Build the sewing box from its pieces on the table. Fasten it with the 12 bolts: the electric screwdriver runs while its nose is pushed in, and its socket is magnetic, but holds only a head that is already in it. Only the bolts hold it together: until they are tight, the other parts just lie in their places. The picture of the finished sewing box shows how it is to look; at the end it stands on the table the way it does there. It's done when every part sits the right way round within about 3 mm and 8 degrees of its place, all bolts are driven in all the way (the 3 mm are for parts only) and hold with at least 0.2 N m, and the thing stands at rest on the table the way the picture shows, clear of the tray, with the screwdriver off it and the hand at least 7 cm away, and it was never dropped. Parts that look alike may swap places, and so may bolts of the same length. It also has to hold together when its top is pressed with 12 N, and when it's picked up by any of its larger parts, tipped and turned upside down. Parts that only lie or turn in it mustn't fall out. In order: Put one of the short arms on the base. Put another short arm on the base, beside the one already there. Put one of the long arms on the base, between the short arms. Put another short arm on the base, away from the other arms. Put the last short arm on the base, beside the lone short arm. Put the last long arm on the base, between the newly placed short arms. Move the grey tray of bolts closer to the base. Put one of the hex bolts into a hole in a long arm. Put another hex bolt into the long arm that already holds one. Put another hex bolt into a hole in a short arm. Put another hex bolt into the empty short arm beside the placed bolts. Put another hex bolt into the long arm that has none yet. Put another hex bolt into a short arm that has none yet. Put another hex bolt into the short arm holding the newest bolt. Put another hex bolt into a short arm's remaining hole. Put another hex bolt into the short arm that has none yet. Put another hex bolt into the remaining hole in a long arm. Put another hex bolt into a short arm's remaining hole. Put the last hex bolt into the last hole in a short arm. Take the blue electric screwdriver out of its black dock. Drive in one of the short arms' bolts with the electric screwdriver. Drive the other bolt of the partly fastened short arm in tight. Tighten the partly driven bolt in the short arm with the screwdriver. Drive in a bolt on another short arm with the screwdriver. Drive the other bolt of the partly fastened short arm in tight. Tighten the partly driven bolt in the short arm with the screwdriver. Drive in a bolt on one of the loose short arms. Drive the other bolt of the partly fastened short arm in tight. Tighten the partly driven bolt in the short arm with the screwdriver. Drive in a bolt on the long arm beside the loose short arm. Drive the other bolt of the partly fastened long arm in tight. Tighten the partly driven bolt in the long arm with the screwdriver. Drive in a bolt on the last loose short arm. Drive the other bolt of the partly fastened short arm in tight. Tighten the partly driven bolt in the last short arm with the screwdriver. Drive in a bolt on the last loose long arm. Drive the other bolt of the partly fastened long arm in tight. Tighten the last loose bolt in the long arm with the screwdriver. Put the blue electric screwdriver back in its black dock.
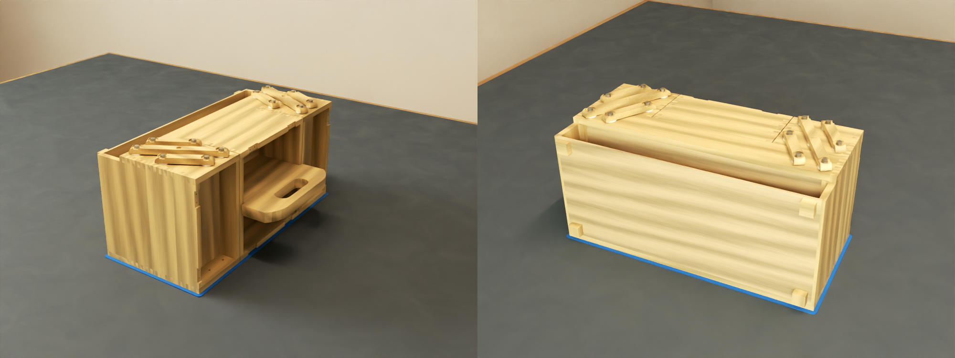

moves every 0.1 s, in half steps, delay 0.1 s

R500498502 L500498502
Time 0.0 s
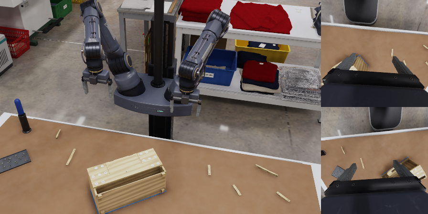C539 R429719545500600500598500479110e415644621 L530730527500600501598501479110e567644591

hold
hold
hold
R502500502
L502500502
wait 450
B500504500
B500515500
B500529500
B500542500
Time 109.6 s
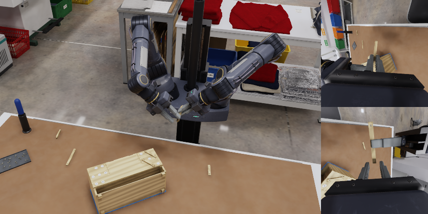C539 R520721504570570486568429484030e480648584 L524722519430570516568572485006e623656556

R508504501
hold
R502500502
R500500502500500500470
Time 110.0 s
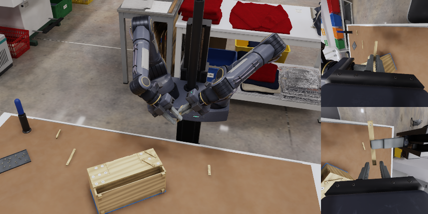C539 R522722504570570486568429484030e480648583 L524722519430570516568572485006e623656556

hold
hold
hold
hold
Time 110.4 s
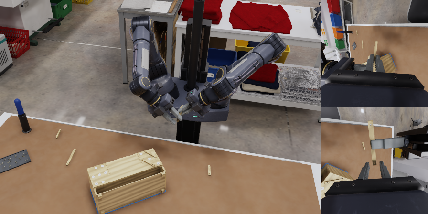C539 R522722504570570486568429484020e480648583 L524722519430570516568572485006e623656556

hold
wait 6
L500498502500500500538
hold
hold
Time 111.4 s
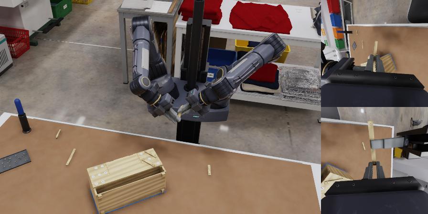C539 R522722504570570486568429484011e480648583 L524722519430570516568572485007e623656556

hold
hold
hold
hold
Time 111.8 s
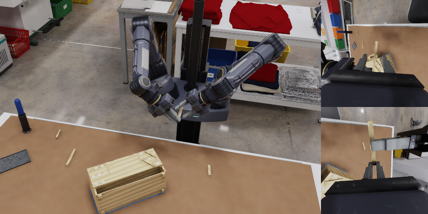C539 R522722504570570486568429484011e480648583 L524722518430570516568572485044e623656556

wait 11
R499498504 L502498502
R497496504 L504496503
R491492502 L508492501
R483486503500500502500 L514486499
R475480502497498504500 L525478496
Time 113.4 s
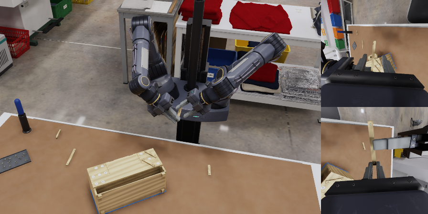C539 R520721504569571486569429484011e479648584 L525721518430570516568572485044e623655557

R471480493494492509500 L541474499501498496500
R471488480489484514500 L555474500500496490500
R474504467485476524500 L569482500499496484500
R477520457482468529500 L580492505500496480500
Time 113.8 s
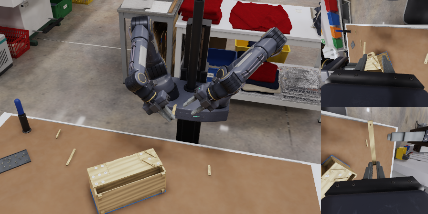C539 R514719500563577488577436497011e480649581 L536716518435574514573567486044e625652566

R478530451480464533500e532524447 L590502506500494476500
R478538451479462535500 L596506509501492472500
R480544454481460535500 L596506507499492469500
R478550455485458536500 L596506507499492469500
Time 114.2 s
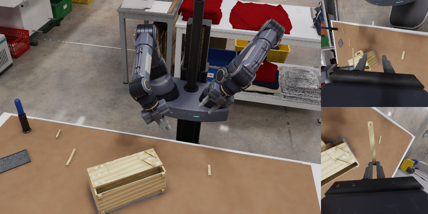C539 R509727489545589492587458527011e486655570 L556717518449585511585552490044e625647578

R477554457487456536500 L601506506499492469500
R481554462490456535500 L601508506499492471500
R481558468492454533500 L600508508497492471500
R483560472496454532500 L600508510497492471500
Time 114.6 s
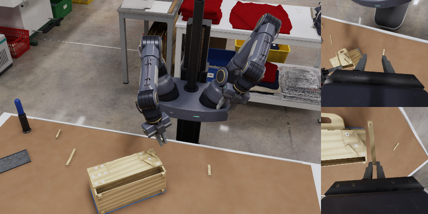C539 R505739481523597497580483558011e492663559 L577719519467594507594533495044e623645587

R484562477499456530500 L600508510498492469500
R485558481499462528500 L598508508495490471500
R490552488498470522500 L596508507495490471500
R493542493499478514500 L586508508496492475500
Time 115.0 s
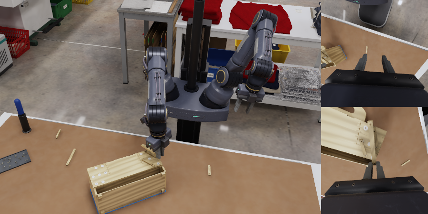C539 R502751476503600500562498578011e498672552 L598721520487599503599513501044e620643594

R496532499501488506500 L568506506498494479500
R498520502500496502500 L546504506497496485500
R499510504 L526502505498498489500
R499504504 L511502504
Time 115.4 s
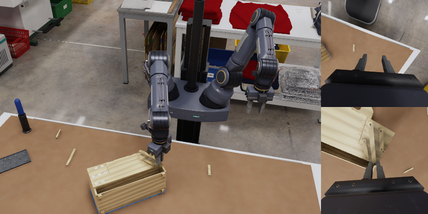C539 R502757476500600501558499582011e499674550 L609722521498600501600502505044e619643596

L502500502
hold
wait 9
R499500504
R499504504
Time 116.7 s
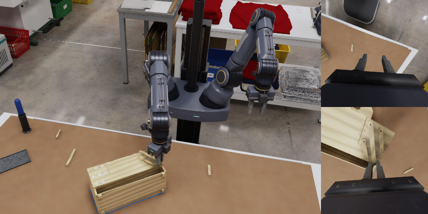C539 R502757476500600501558499582011e499674550 L610722521499600501600501505044e619643596

R500506502
R498510502500500502500
R498510502
R499510504
